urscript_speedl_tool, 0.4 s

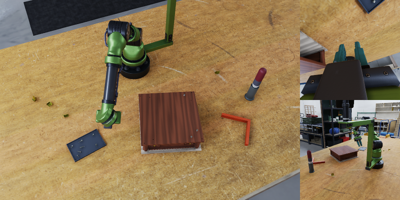R -163 1002 623, -8 85 52, -99 -10 1, 25. Camera 1097, 1 81 58, 100 -1 0

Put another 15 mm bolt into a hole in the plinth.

speedl(in_tool([0.113, 0.139, 0.012, 0.51, 0.40, 1.13]), a=5)
rq_move(188)
